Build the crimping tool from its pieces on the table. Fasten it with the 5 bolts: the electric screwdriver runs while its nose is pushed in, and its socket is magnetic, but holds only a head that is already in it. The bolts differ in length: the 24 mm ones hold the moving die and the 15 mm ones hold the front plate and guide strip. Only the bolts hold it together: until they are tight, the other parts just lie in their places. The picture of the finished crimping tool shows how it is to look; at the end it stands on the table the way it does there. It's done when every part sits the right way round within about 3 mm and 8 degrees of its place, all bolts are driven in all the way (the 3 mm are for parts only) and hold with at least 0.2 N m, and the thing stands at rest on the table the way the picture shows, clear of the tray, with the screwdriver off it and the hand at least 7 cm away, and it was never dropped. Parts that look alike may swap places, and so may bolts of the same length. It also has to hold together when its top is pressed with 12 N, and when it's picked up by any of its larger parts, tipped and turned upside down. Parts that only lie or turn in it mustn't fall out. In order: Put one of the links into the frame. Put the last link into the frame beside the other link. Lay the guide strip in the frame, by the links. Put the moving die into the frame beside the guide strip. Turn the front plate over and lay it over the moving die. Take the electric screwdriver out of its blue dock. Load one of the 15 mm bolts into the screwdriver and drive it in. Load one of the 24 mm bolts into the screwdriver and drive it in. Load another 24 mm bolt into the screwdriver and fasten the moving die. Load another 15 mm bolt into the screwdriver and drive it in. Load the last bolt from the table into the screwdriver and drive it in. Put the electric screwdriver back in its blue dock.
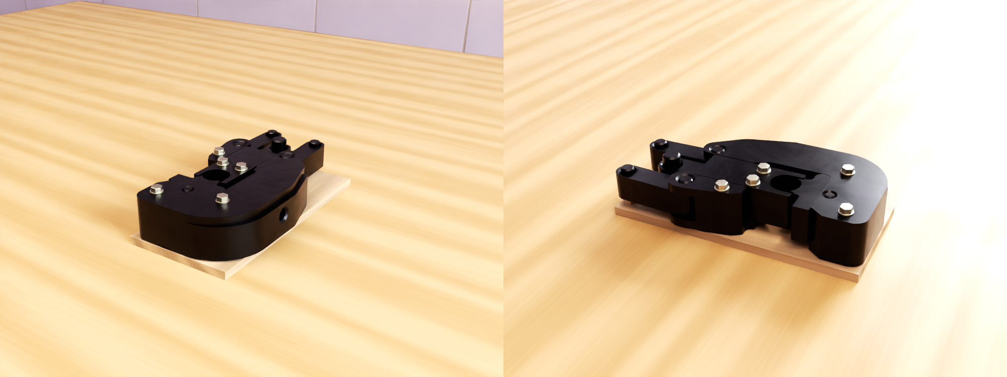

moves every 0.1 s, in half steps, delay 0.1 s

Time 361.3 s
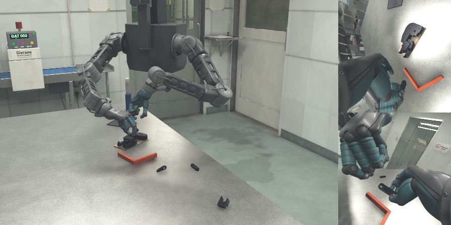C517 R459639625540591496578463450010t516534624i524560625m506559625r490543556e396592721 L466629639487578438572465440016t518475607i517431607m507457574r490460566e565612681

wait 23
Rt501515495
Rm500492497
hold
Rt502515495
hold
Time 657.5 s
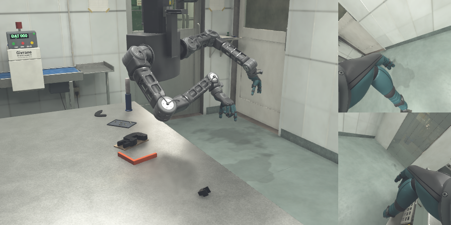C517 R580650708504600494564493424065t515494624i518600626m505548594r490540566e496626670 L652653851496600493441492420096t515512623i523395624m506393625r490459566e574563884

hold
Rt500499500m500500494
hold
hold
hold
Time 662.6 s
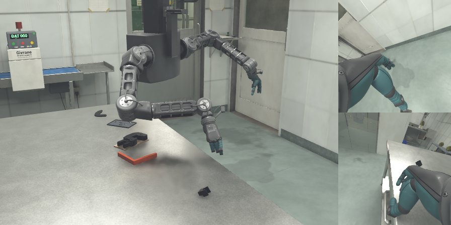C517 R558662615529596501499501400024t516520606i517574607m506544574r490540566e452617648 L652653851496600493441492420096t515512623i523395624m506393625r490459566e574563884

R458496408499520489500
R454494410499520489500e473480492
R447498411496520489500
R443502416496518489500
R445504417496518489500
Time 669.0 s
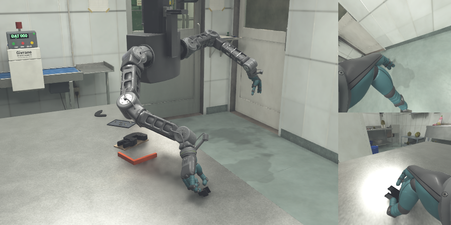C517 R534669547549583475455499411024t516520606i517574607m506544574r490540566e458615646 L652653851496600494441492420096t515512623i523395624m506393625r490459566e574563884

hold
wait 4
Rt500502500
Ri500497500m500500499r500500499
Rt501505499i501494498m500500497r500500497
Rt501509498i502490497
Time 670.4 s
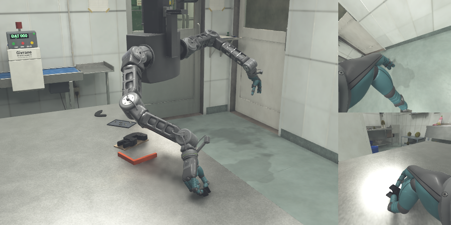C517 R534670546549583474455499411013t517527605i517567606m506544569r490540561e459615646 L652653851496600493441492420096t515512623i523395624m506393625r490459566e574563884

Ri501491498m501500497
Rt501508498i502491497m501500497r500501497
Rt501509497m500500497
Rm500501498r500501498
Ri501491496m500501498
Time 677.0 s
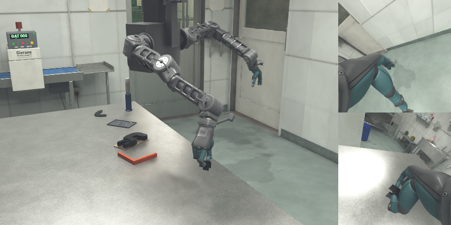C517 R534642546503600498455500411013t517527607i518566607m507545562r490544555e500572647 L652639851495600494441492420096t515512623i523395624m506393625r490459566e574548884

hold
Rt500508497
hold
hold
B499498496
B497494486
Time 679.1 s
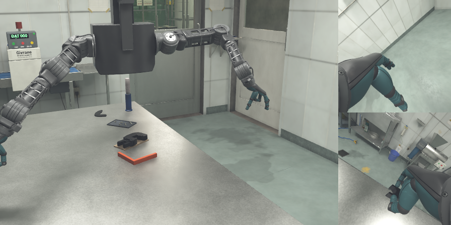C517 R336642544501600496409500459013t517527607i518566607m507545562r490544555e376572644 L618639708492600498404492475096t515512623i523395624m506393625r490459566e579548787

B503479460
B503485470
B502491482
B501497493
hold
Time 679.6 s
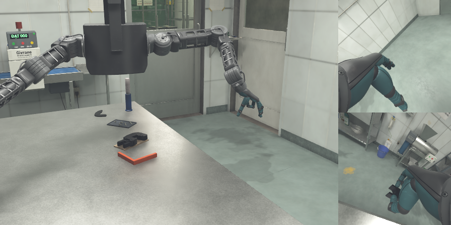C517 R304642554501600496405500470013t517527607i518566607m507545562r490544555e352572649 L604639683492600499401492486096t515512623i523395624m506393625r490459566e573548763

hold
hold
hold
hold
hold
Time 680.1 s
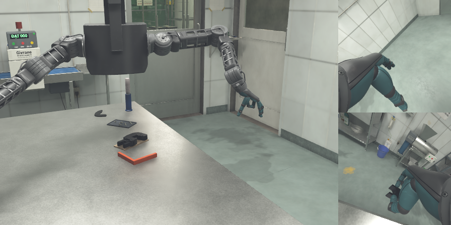C517 R305642554501600496405500469013t517527607i518566607m507545562r490544555e353572649 L604639684492600499401492486096t515512623i523395624m506393625r490459566e573548762

hold
hold
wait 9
Rt500509497
hold
hold
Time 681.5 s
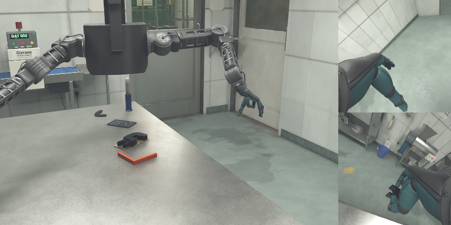C517 R305642554501600496405500470013t517527607i518566607m507545562r490544555e352572649 L604639684492600499401492486096t515512623i523395624m506393625r490459566e573548762

hold
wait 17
R504502498500498500500e474526512
R511504502502496501500
R514502515503494503500t500509496
R518500516503492503500
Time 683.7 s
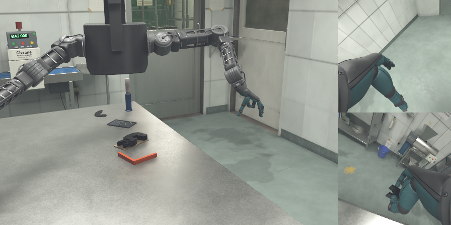C517 R306643554500600497405499468013t517527607i518566607m507545562r490544555e343581654 L604639684492600499401492486096t515512623i523395624m506393625r490459566e573548762

R524502515503490503500
R547506522505480504500e450538539
R566512537506470508500
R578514547509466511500
R583512548511466509500
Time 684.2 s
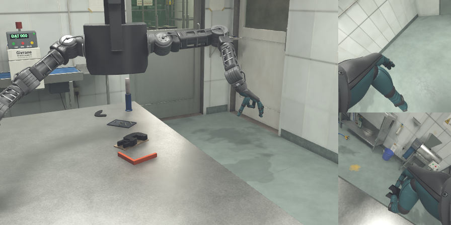C517 R316644560495600500412496454013t516527607i518566607m507545562r490544555e333590663 L604639684492600499401492486096t515512623i523395624m506393625r490459566e573548762

R583510548510464506500
R582510553510464506500
R582510555510464506500e473508527
R585508555510464506500
R586506557510464506500
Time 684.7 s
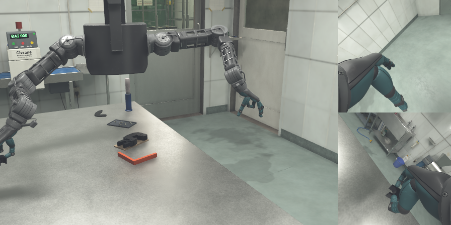C517 R338647575486599506432495427013t516527607i518566607m507545562r490544555e324596674 L604639684492600499401492486096t515512623i523395624m506393625r490459566e573548762

R588508558509464505500
R585512561509464505500
R582514561509466505500
R584512562509466502500e496506507
R586512562509466502500
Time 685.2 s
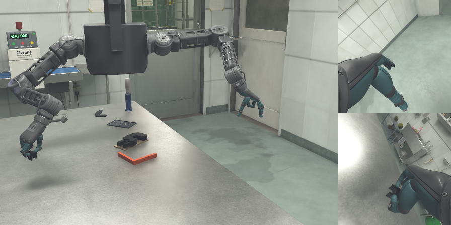C517 R361650591478597508460498408013t516527607i518566607m507545562r490544555e321599679 L604639684492600499401492486096t515512623i523395624m506393625r490459566e573548762

R585508564509466502500
R587508565508466499500
R584506565507466498500
R581506568507468498500e510508501
R581506568507468498500
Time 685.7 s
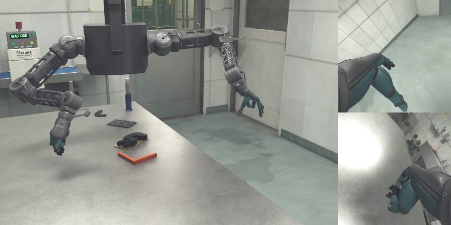C517 R385652608474596507492505400013t516527607i518566607m507545562r490544555e322602680 L604639684492600499401492486096t515512623i523395624m506393625r490459566e573548762

R582504567505468497500
R581504571505468497500
R580502573504468495500i501491496
R576498571505470494500
R573496572505470494500e520514496
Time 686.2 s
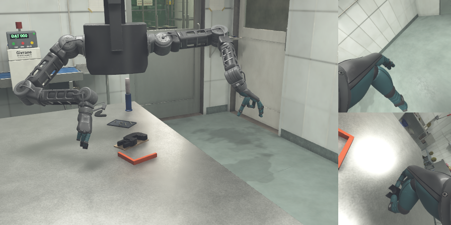C517 R409654629476597503525509404013t516527607i517566607m507545562r490544555e328608680 L604639684492600499401492486096t515512623i523395624m506393625r490459566e573548762

R571498570504470493500
R573498569504470490500
R576494571504472490500
R577490573504472490500
R576490571502474489500e534518498
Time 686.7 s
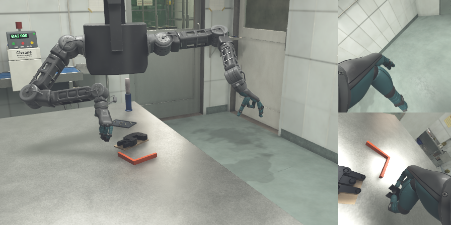C517 R428653647482598501549510414013t516527607i517566607m507545562r490544555e334612680 L604639684492600499401492486096t515512623i523395624m506393625r490459566e573548762

R573494574502474486500
R572500579502474486500t501509496
R572506579502474486500
R569514570502476486500
R559520557502480486500t501508497
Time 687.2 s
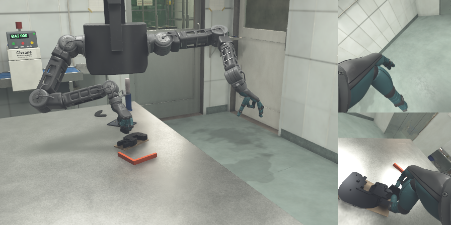C517 R449652667494600499570504429013t517528606i517566607m507545562r490544555e344618681 L604639684492600499401492486096t515512623i523395624m506393625r490459566e573548762

R538530536501488490500e513512509
R515534516
R503520503
hold
hold
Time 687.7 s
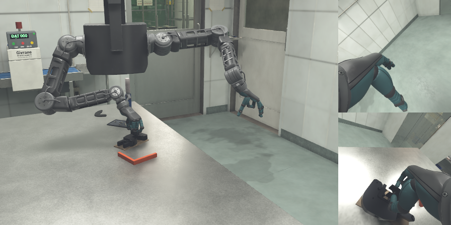C517 R458659676501600499577499436013t517527607i517566607m507545562r490544555e348621684 L604639684492600499401492486096t515512623i523395624m506393625r490459566e573548762

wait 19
Rt500509496
hold
hold
hold
hold
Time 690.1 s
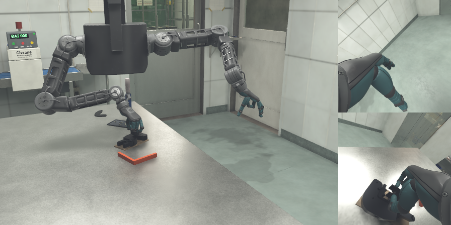C517 R458659676501600499577499436013t517527607i517566607m507545562r490544555e348621684 L604639684492600499401492486096t515512623i523395624m506393625r490459566e573548762

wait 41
R498502499504500501500
R497506497511500502500
R497508497510500501500
R497510497504500501500
R499510502
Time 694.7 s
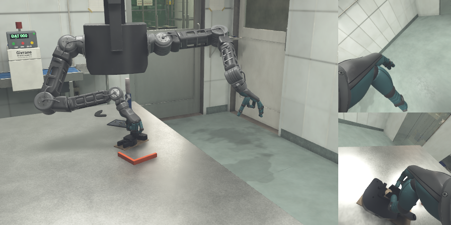C517 R457661675500600505577503436013t517527607i517566607m507545562r490544555e348621684 L604639684492600499401492486096t515512623i523395624m506393625r490459566e573548762

R499506504
R502502504
R503500503
hold
R500500503
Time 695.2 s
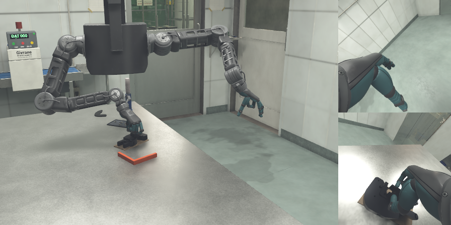C517 R458662676500600505577504436013t517528607i517566607m507545562r490544555e348621684 L604639684492600499401492486096t515512623i523395624m506393625r490459566e573548762

R499502504
R502502504
R502502504
R500504503
R499504502
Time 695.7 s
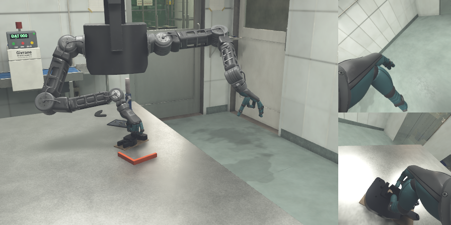C517 R458662677500600505577504436013t517528607i517566607m507545562r490544555e348622685 L604639684492600499401492486096t515512623i523395624m506393625r490459566e573548762

R499504502
R498506499
hold
R497504497
hold
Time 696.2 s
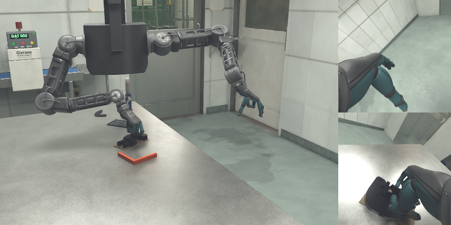C517 R458663677500600505577504436013t517528607i517566607m507545562r490544555e348622685 L604639684492600499401492486096t515512623i523395624m506393625r490459566e573548762

R497504497
R498506499
R500506500
R500506500
R500506500
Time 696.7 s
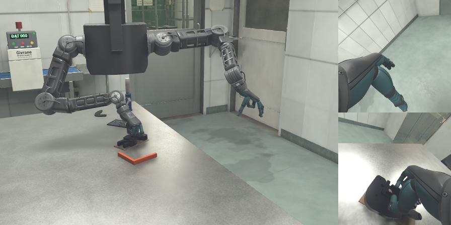C517 R458665676500600505577504436013t517528607i517566607m507545562r490544555e348622685 L604639684492600499401492486096t515512623i523395624m506393625r490459566e573548762

R500506500
R500506500
R498506499
hold
hold
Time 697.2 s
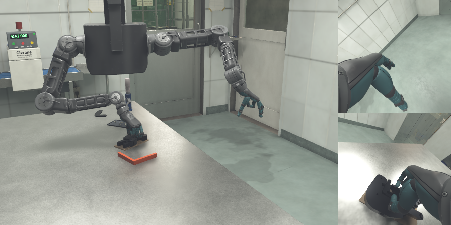C517 R458666676500600505577504436013t517528606i517566607m507545562r490544555e348622686 L604639684492600499401492486096t515512623i523395624m506393625r490459566e573548762

hold
Rt500508497
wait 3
R500506497i501492497
Rt500503499i501496499
Rt500499500i500501500
Rt500497501i500502500
Rt499494502i499505500
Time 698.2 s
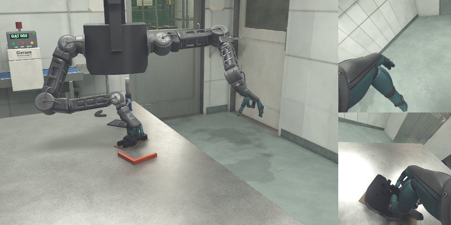C517 R458666676500600505577504436013t517528606i518566607m507545562r490544555e348622686 L604639684492600499401492486096t515512623i523395624m506393625r490459566e573548762

Rt499495502
Rt499496501
Rt499496500
Rt499494501i500501500m500500501
Ri500502500m500499505r500498504
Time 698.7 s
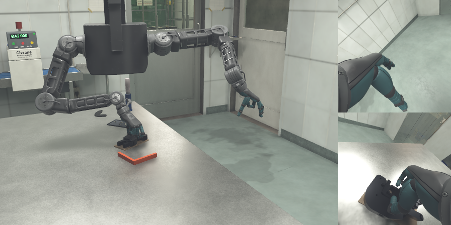C517 R458666676500600505577504436019t516524605i517571607m507545562r490544555e348622686 L604639684492600499401492486096t515512623i523395624m506393625r490459566e573548762

R499502502t500495502m500498507r500497506
R497494503t501495501m500498507r500498507
R496478502t501496501m500500506r500499506
R498460499t501500500m500501505r500499504
R500450497t500502500r500499503
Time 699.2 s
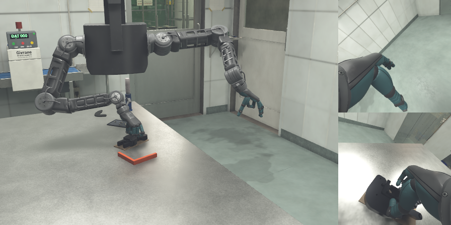C517 R458664676499600505577504436025t517517607i517573608m507543571r490541563e348622685 L604639684492600499401492486096t515512623i523395624m506393625r490459566e573548762

R502456501t500503500e505490483
R500468503r500500501
R499480502
hold
hold
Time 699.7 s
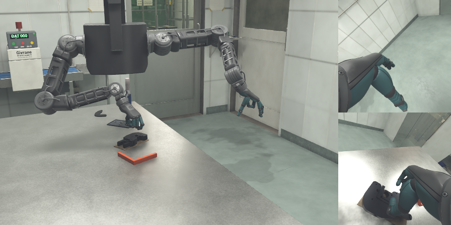C517 R458654676500600505577504436023t517520607i517573608m507544574r490540566e349620682 L604639684492600499401492486096t515512623i523395624m506393625r490459566e573548762

hold
hold
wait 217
R492502488500502500500
R480506474500506500500
R462508459502510501500
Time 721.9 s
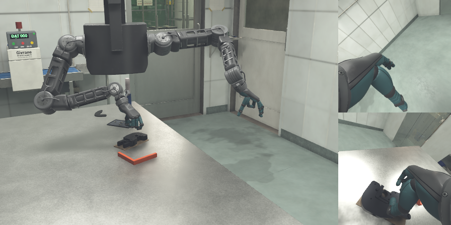C517 R456654675500600505576504435023t517520607i517573608m507544574r490540566e348620682 L604639684492600499401492486096t515512623i523395624m506393625r490459566e573548762

R448508447502512501500
R439506436502514501500
R434504432500516503500
R433498434500516503500
R433492436499516502500
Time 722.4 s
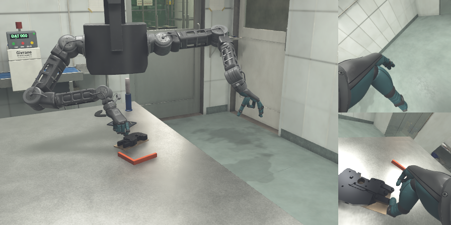C517 R441656659499600506567506426023t517520607i517573608m507544574r490540566e336615683 L604639684492600499401492486096t515512623i523395624m506393625r490459566e573548762

R431488437499516502500e448462499
R429488435499516502500
R426486436497516500500
R425486440497516500500
R427484441497516500500
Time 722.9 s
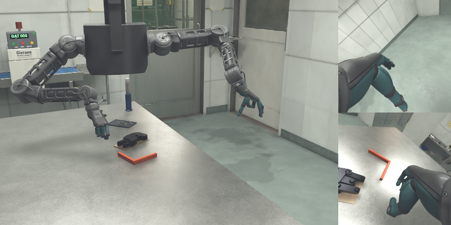C517 R421653642499600505555505416023t517520607i517573608m507544574r490540566e321605684 L604639684492600499401492486096t515512623i523395624m506393625r490459566e573548762

R431480442494516500500
R433476446494514500500
R433472455496514499500
R445478465496510499500
R462488480497506500500
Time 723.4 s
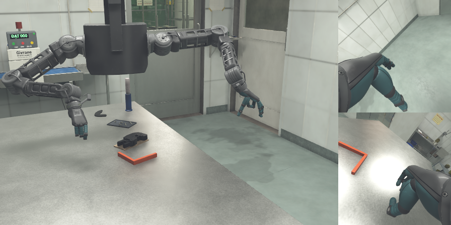C517 R402646627500600501543501410023t517520607i517573608m507544574r490540566e310594688 L604639684492600499401492486096t515512623i523395624m506393625r490459566e573548762

R482496490499504502500
R495498496
Re498492496
hold
hold
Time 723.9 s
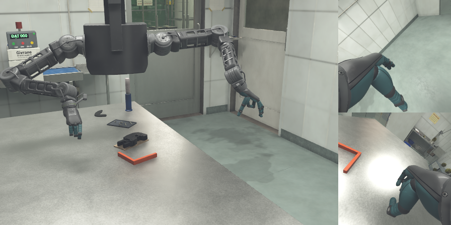C517 R399645625499600500541500409023t517520607i517573608m507544574r490540566e307590689 L604639684492600499401492486096t515512623i523395624m506393625r490459566e573548762

hold
hold
hold
B499502495
B498506487
B497511478
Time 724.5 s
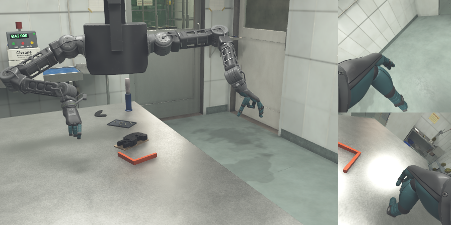C517 R397645626499600500539501408023t517520607i517573608m507544574r490540566e307590692 L604639681492600499401492488096t515512623i523395624m506393625r490459566e574548760

B495516470
B494521461
B492525453
B489528445
B486531439
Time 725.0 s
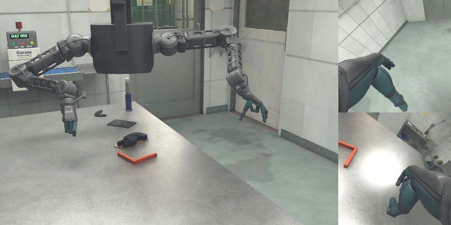C517 R390645638499600500524500403023t517520607i517573608m507544574r490540566e312590717 L603639660492600500400492504096t515512623i523395624m506393625r490459566e586548743

B484534434
B481537429
B477538425
B473538422
B470538420
